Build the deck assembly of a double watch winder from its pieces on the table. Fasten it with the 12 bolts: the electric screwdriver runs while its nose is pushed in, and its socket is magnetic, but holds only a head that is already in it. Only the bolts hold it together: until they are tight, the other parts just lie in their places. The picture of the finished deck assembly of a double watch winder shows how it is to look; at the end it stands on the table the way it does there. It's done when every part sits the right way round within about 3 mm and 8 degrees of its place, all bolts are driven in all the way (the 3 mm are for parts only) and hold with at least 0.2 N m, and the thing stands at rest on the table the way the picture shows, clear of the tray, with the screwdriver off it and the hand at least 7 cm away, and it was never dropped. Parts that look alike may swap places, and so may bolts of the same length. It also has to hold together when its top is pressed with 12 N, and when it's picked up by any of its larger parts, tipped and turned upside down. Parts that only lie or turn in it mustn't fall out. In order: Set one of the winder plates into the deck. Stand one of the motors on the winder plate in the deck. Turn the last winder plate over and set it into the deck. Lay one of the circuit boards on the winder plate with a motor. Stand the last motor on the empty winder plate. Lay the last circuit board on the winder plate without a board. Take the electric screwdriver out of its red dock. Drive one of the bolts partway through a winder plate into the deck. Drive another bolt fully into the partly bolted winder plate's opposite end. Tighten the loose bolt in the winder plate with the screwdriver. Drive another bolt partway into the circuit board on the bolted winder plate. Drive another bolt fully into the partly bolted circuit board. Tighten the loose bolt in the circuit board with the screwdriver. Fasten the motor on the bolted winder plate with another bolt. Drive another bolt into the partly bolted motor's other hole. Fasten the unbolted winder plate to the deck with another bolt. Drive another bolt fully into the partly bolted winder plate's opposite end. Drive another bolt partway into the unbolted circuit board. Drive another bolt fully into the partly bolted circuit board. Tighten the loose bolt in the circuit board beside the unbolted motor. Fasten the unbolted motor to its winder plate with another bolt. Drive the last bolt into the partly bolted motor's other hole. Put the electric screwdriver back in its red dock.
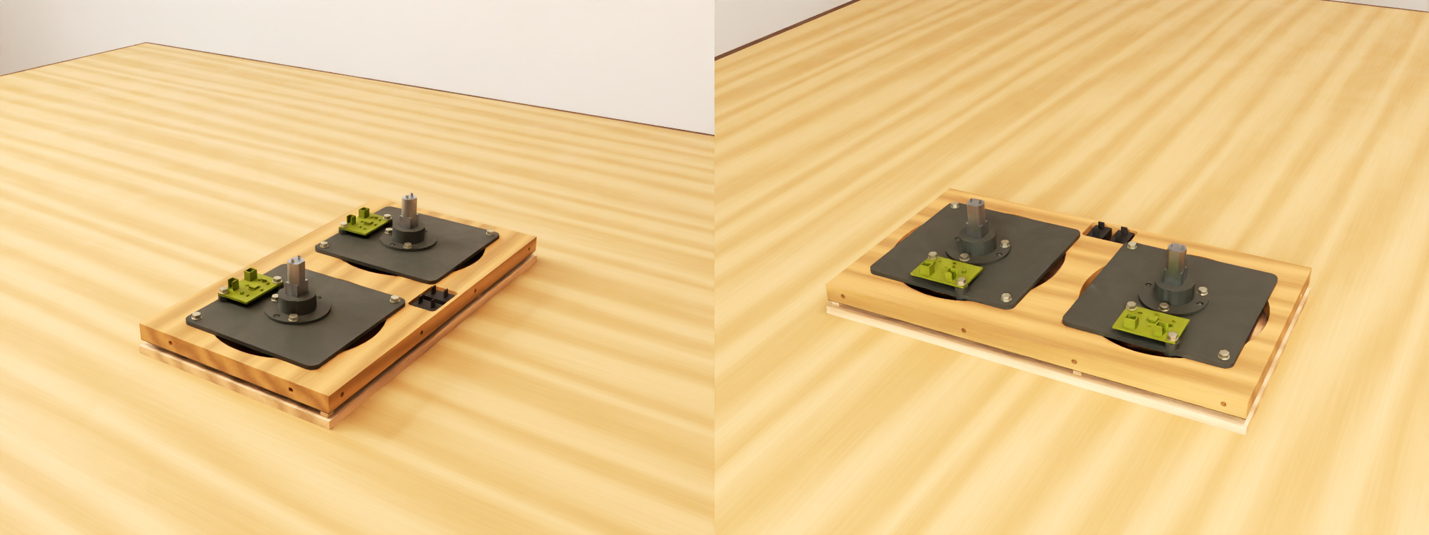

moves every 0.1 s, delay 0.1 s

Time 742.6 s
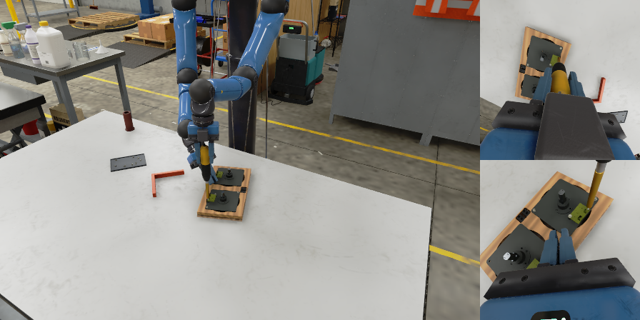C534 R477687488546567442422500438008e442625599 L473649467500599485400500497031e506606548

L501500501
L500501501
L500502500
hold
hold
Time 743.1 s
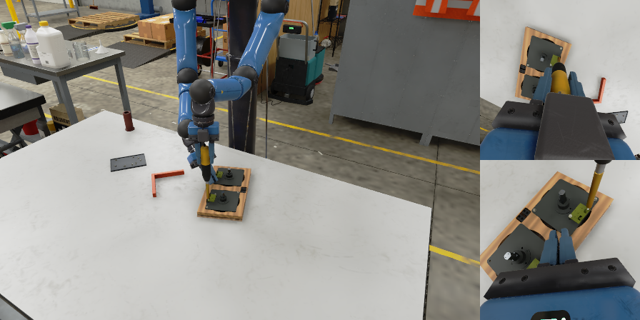C534 R477687488546567441422500438008e442625599 L473649467500599485400500497031e506606547

hold
hold
hold
hold
hold
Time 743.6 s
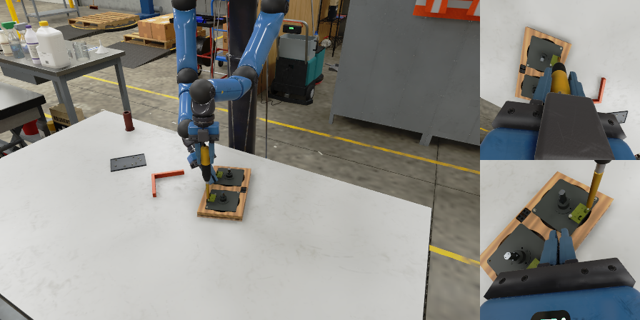C534 R477687488546567441422500438008e442625599 L473649467500599485400500497031e506606547

hold
hold
hold
hold
hold
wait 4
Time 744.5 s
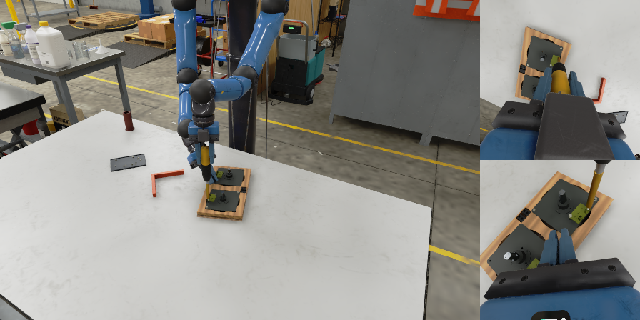C534 R477687488546567441422500438008e442625599 L473649467500599485400500497031e506606547

hold
hold
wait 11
L500499500
L500497500
hold
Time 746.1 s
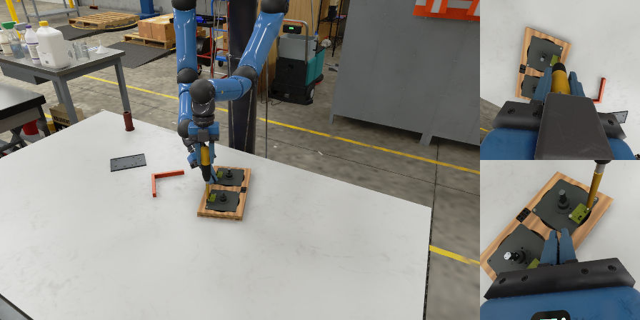C534 R477687488546567441422500438008e442625599 L473649467500599485400500497031e506606547

L499497500
L499499501
L500500501
L501501500
L501501500
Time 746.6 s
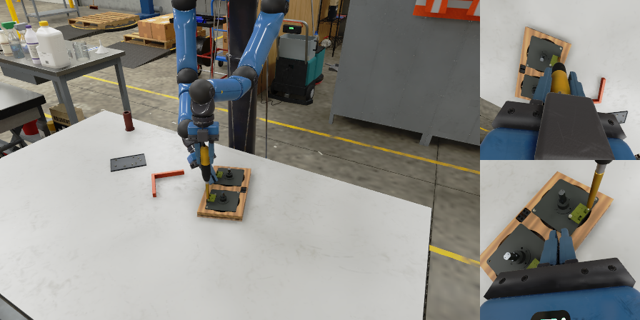C534 R477687488546567441422500438008e442625599 L473649467500599485400500497031e506606548

hold
hold
hold
hold
hold
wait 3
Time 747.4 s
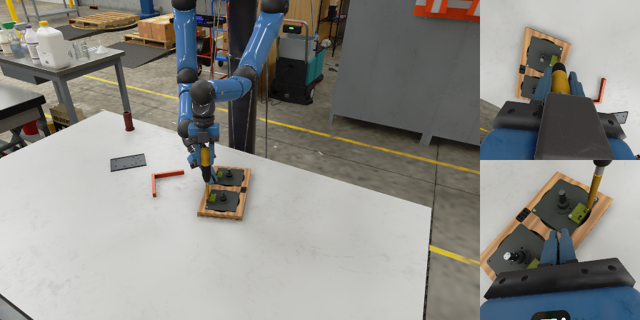C534 R477687488546567442422500438008e442625599 L473650467500599485400500497031e506606548

hold
hold
hold
hold
hold
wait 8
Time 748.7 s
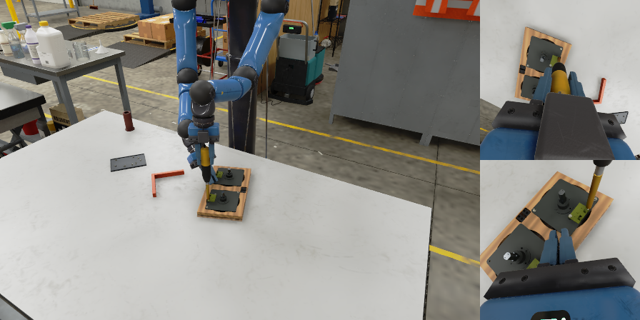C534 R477687488546567442422500438008e442625599 L473650467500599485400500497031e506606548

hold
hold
hold
hold
hold
hold
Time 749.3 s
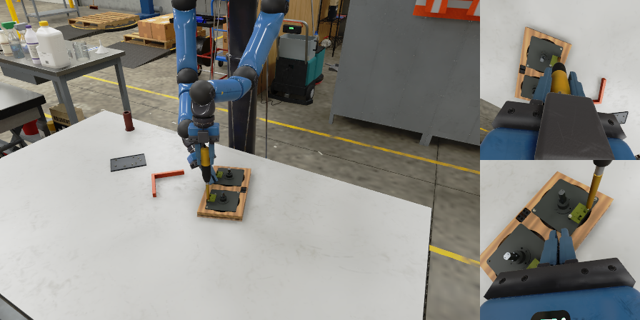C534 R477687488546567442422500438008e442625599 L473650467500599485400500497031e506606548

hold
hold
hold
L500499500
L500500500
L500501501
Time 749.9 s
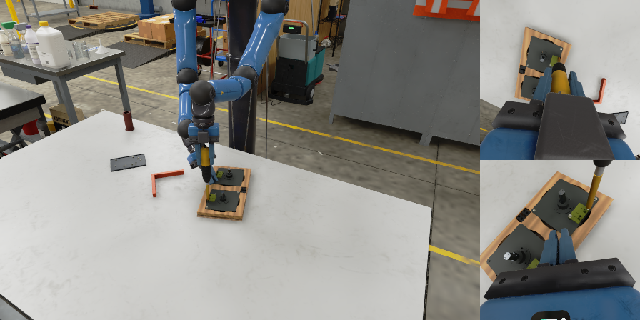C534 R477687488546567442422500438008e442625599 L473650466500599485400500497031e506606547

L500501501
hold
L501500500
hold
hold
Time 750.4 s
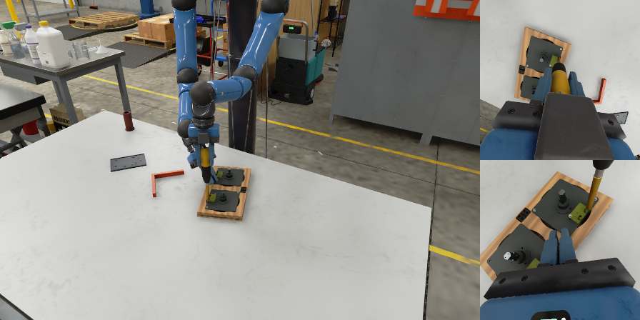C534 R477687488546567441422500438008e442625599 L473651466500599485400500497031e506606548

hold
hold
L500500501
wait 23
L501500500
L502500501
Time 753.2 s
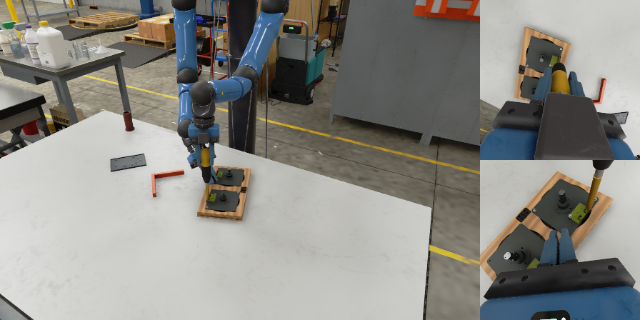C534 R477687488546567441422500438008e442625599 L473651467500599485400500497031e506606548

hold
L501500502
L500500502
L499500501
L499500499
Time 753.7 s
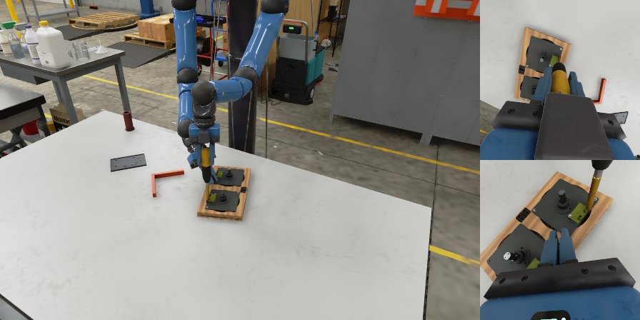C534 R477687488546567441422500438008e442625599 L473651467500599484400499497031e506607548

L500500498
L501500499
L502500499
L502500500
L501501501
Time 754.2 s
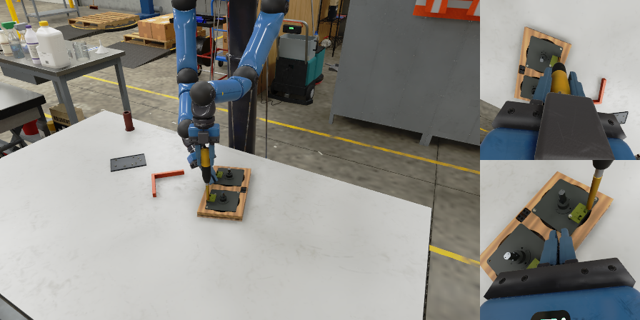C534 R477687488546567441422500438008e442625599 L473651466500599485400499498031e506606547

hold
L500501501
hold
hold
hold
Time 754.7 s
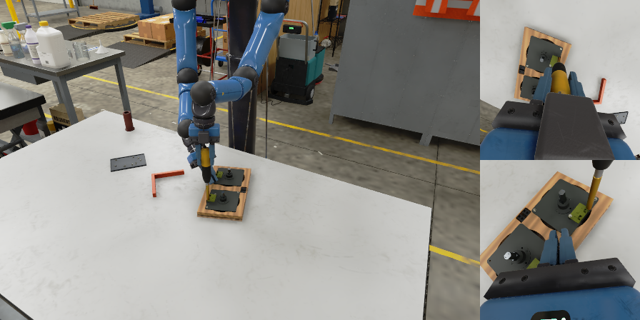C534 R477687488546567441422500438008e442625599 L473651467500599484400499497031e506606548

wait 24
L501501501
L503500501
hold
L502500499
L500500498
L499500499
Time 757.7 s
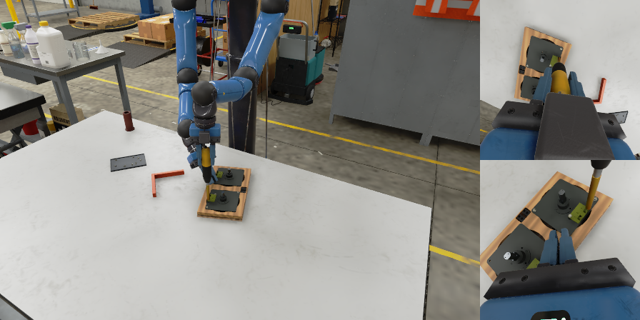C534 R477687488546567441422500438008e442625599 L474650467499599485400499497031e507607548

L498500500
L498500501
L500500502
L502500503
hold
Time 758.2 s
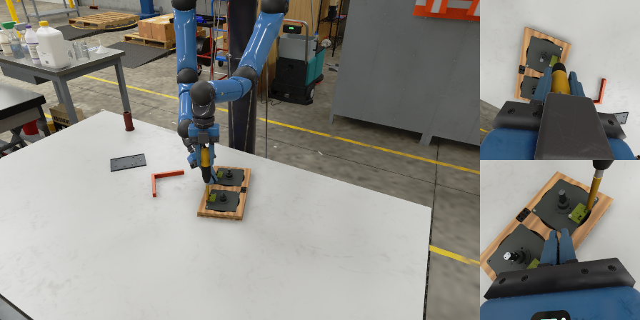C534 R477687488546567442422500438008e442625599 L473651467500599484400500497031e506606548

L502500500
L501500499
hold
hold
hold
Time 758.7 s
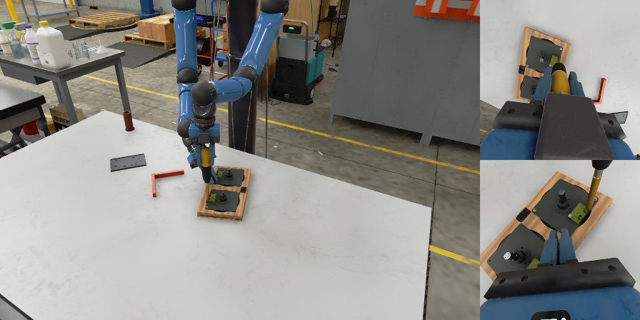C534 R477687488546567441422500438008e442625599 L474651467500599485400499497031e506607548

hold
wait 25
R500504501 L501501501
R499510501 L501503501
R500510500 L501504501
R501507499 L501505501
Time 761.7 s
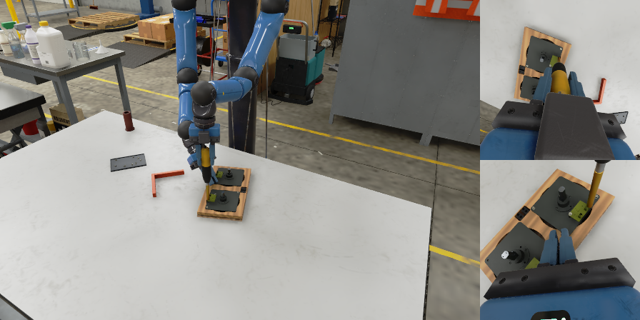C534 R477689489546567442422500438008e442624598 L474651467499599484400499497031e507607548

R501505499
R500505499 L501504500
hold
hold
R500505501 L501505500
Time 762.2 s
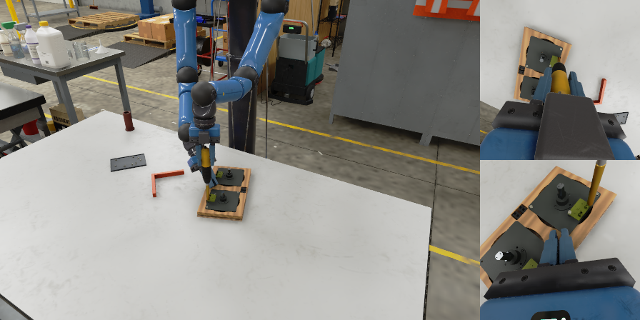C534 R477691488546566441422500438008e442623596 L474651467499599484400499497031e507607548

hold
hold
hold
hold
hold
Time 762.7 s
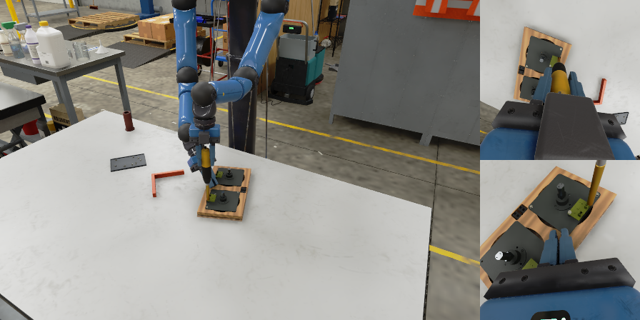C534 R477691488546566441422500438007e442623596 L474651467499599484400499497031e507607548

hold
L501505500
hold
hold
L500504500
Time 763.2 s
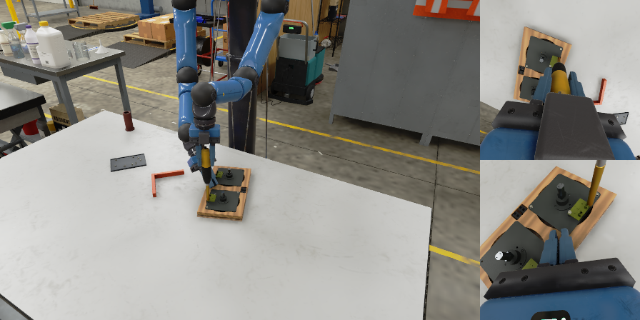C534 R477691488546566441422500438007e442623596 L474652467499599484400499497031e507607548

hold
hold
L501504500
hold
hold
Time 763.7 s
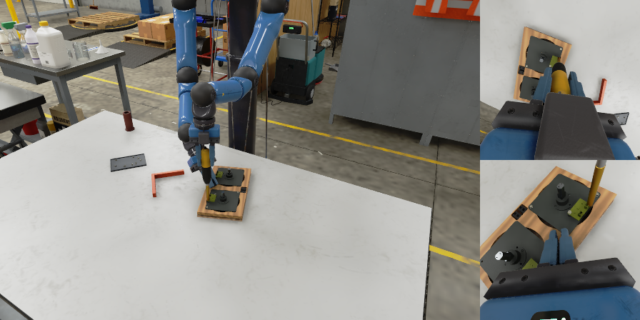C534 R477691488546566441422500438008e442623596 L474652467500599484400499497031e506607548

hold
hold
hold
L501505501
hold
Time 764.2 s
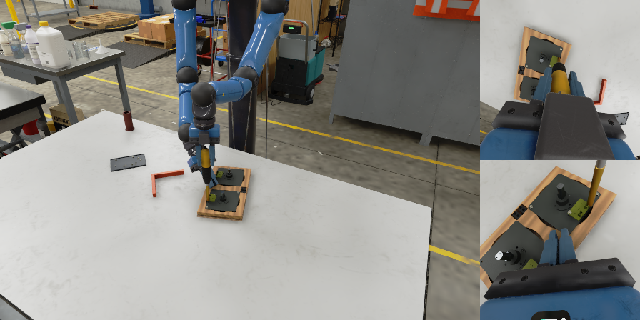C534 R477691488546566441422500438008e442623596 L474652467500599484400499497031e507607548

hold
L501504500
hold
hold
L501505500
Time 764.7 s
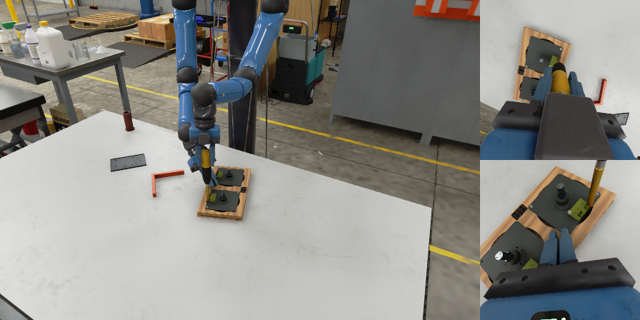C534 R477691488546566441422500438008e442623596 L474652467499599483400499497031e507607549

hold
hold
hold
hold
hold
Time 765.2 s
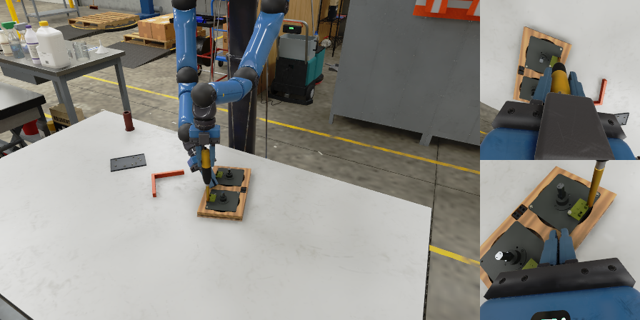C534 R477691488546566441422500438008e442623596 L474652467499599484400499497031e507607548

hold
hold
hold
hold
hold
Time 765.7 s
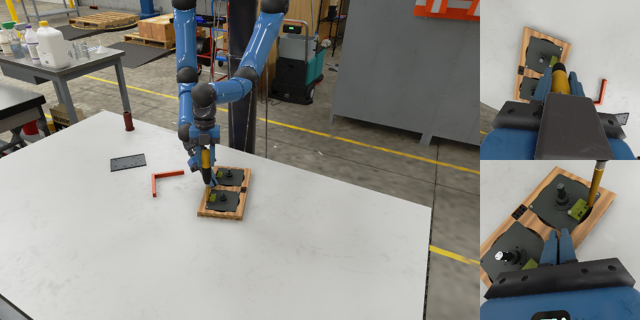C534 R477691488546566441422500438008e442623596 L474652467499599484400499497031e507607548

hold
hold
L501503500
L501501500
L501500500
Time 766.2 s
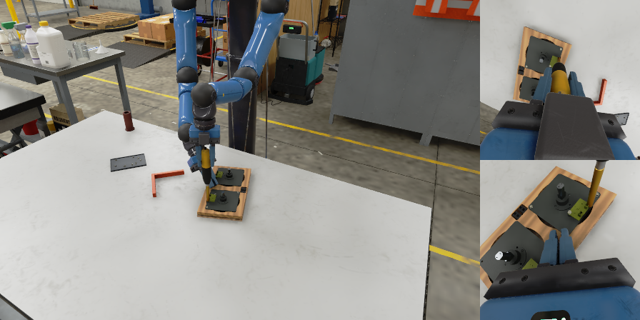C534 R477691488546566441422500438008e442623596 L474652467499599484400499497031e507607548

L501500499
R500505501 L501500499
hold
hold
hold
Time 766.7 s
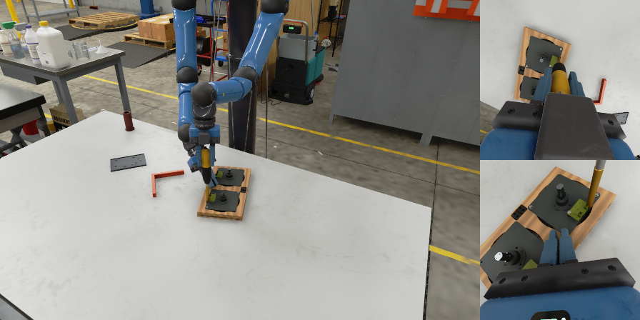C534 R477691488546566441422500438008e442623596 L474652467499599484400499497031e507607548

hold
hold
hold
hold
hold
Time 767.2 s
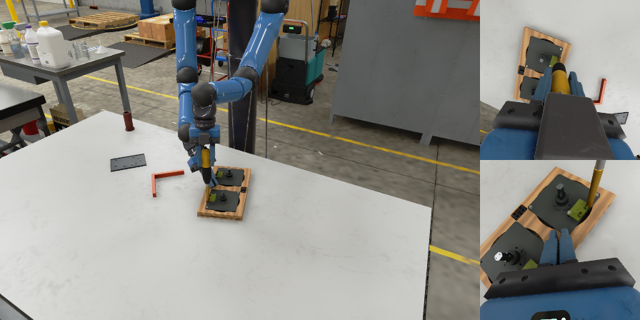C534 R477691488546566441422500438008e442623596 L474652467499599484400499497031e507607548

hold
hold
hold
hold
hold
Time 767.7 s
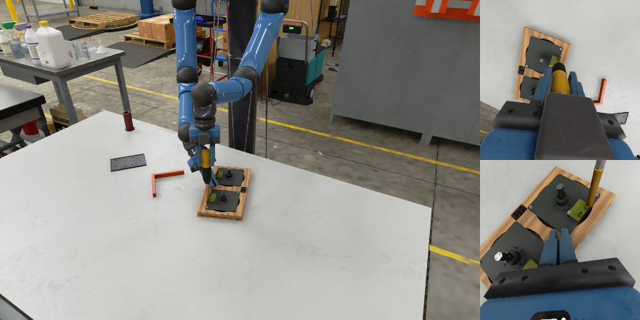C534 R477691488546566441422500438008e442623596 L474652467499599484400499497031e507607548

hold
hold
hold
hold
hold
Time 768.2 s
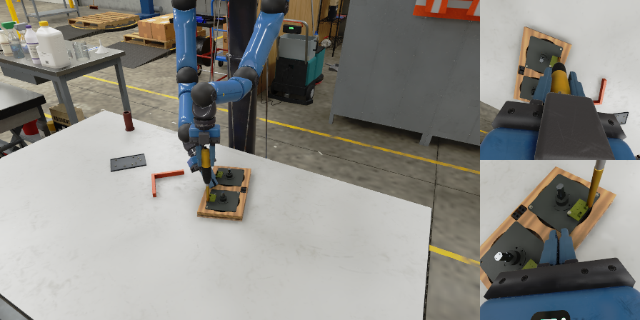C534 R477691488546566441422500438008e442623596 L474652467499599484400499497031e507607548

L501498500
L501493500
L501485501
L504478505
L507479509
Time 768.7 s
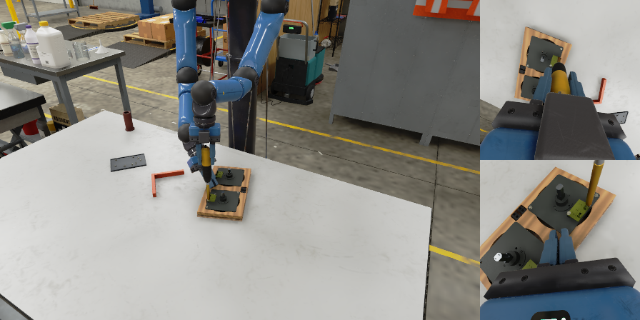C534 R477691487546566441422500438007e442623596 L474649467500599485400500497031e506606548

L510488512500499500500
R500503502 L510496512
R500496501 L508500510500499499500
R500489501 L505500508
R499487501 L503502507500499500500
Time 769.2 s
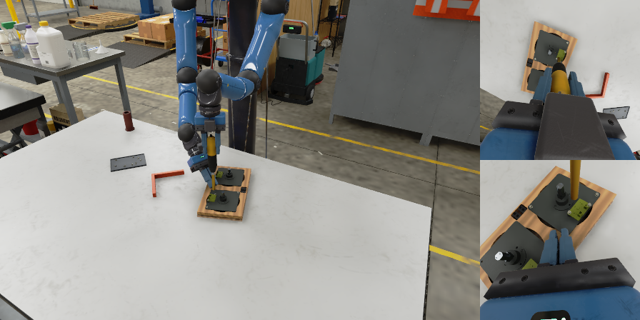C534 R477691488546567441422500438008e442623597 L479643473501599484400500496031e509612551

R499492503 L502502504
R499496501 L501503502
L500504501
R500500500 L500503500
hold
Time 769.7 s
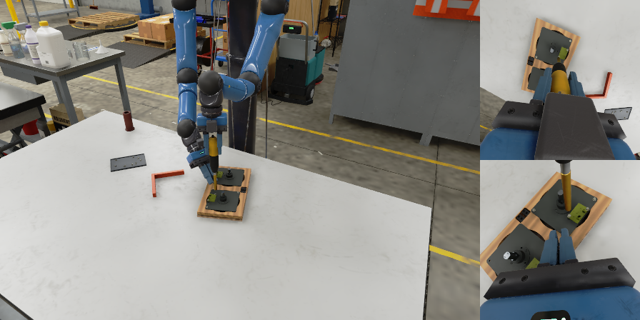C534 R477687488546567441422500438008e442625599 L480645475501599484400501495031e509614553

hold
L500498501
hold
hold
hold
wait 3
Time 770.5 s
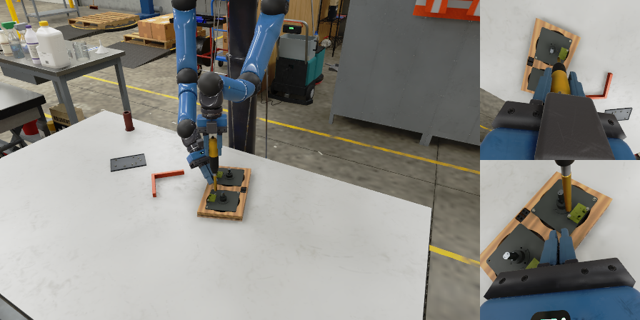C534 R477687488546567442422500438008e442625599 L480646474501599484400501495031e509614553

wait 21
R500502501 L500500501
R500507501 L499504501
R501510500 L499507501
R501508500 L499506501
R501505500 L499505501
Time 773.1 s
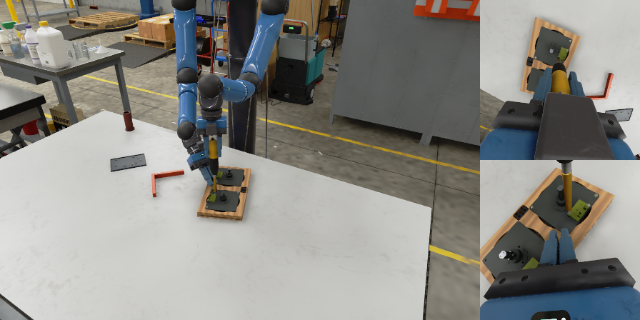C534 R477690488546567442422500438008e442623597 L479649475501599485400501495031e510614554

R500505500 L500504501
R500504500 L500502501
R500505502 L501501500
L500501499
L500501498
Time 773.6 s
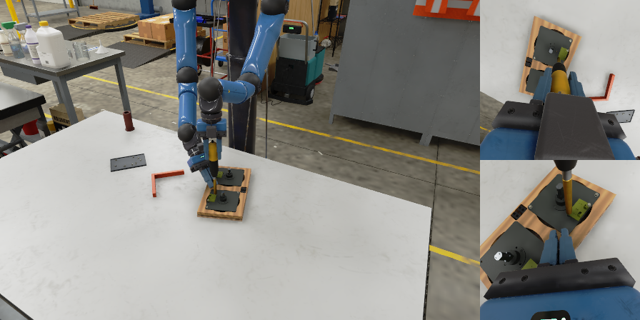C534 R477691488546566441422499438007e442623596 L479650475501599484400500495031e510615554

hold
L501500499
L502499499
L502499501
L500499503
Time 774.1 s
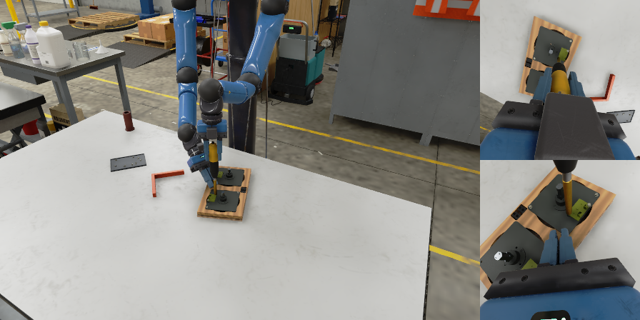C534 R477691488546566441422499438007e442623596 L479651474501599485400500495031e510615554

L498499502
L497499501
L498499499
L499499498
L500499499
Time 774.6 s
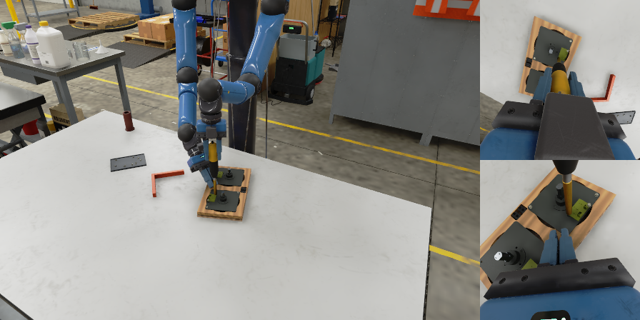C534 R477691488546566441422499438007e442623596 L479651475502599484400501495031e510615554

L501499500
hold
hold
hold
hold
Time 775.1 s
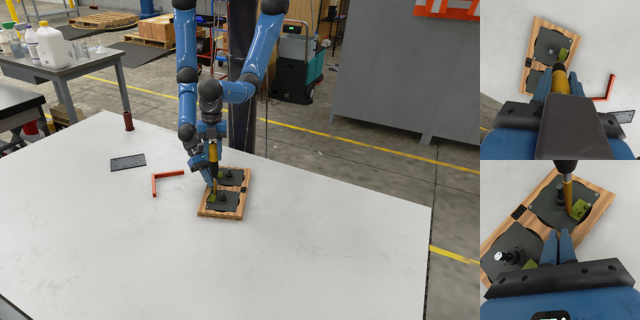C534 R477691488546566441422499438008e442623596 L479651475501599484400500495031e510615554

hold
hold
hold
hold
L500501500
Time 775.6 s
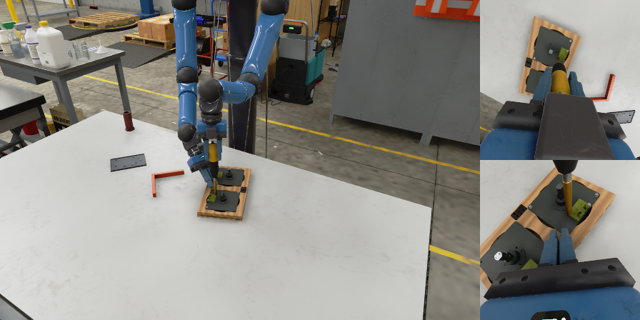C534 R477691488546566441422499438008e442623596 L479651475501599484400501495031e510615554

L500503501
L500505501
L500506501
hold
L500505500
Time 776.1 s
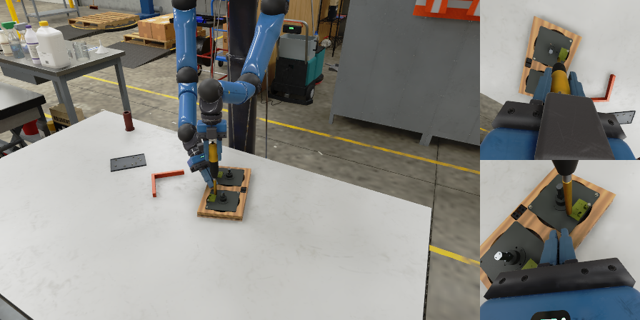C534 R477691488546566441422499438007e442623596 L479652475501599484400501495031e510615555

hold
hold
hold
hold
hold
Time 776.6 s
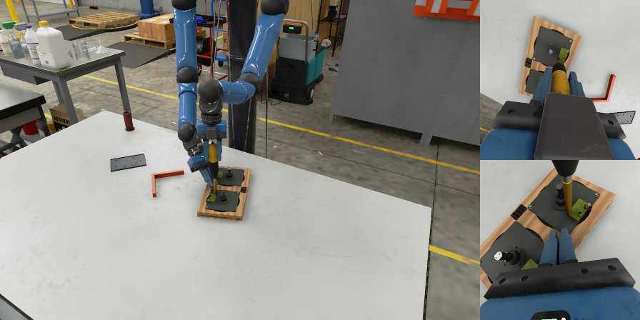C534 R477691488546566441422499438007e442623596 L479652475501599484400501495031e510615555

L500505500
hold
hold
hold
hold
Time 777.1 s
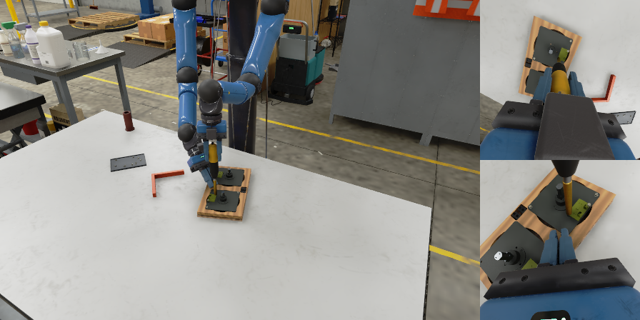C534 R477691488546566441422499438007e442623596 L479652475501599484400501495031e510615555

hold
hold
hold
hold
hold
